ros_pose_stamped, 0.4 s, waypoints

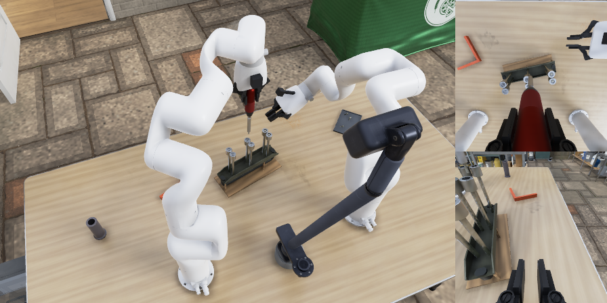R 521 -165 160, 0 86 -52, 100 -1 0, 16. L 416 -12 417, 0 -1 -100, 0 -100 1, 34. Camera -383 346 1256, 57 -19 -80, -35 -94 -2
right_pose: {position: {x: 0.5215, y: -0.1650, z: 0.1596}, orientation: {x: -0.617, y: -0.614, z: -0.348, w: 0.347}}
right_gripper: {position: 0.0160}
left_pose: {position: {x: 0.4156, y: -0.0122, z: 0.4172}, orientation: {x: 1.000, y: 0.001, z: -0.002, w: 0.005}}
left_gripper: {position: 0.0340}

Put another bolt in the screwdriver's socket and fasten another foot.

right_pose: {position: {x: 0.5144, y: -0.2385, z: 0.1539}, orientation: {x: -0.737, y: -0.641, z: -0.158, w: 0.146}}
right_gripper: {position: 0.0110}
left_pose: {position: {x: 0.3767, y: -0.0065, z: 0.4130}, orientation: {x: 1.000, y: 0.000, z: -0.005, w: 0.003}}
left_gripper: {position: 0.0000}
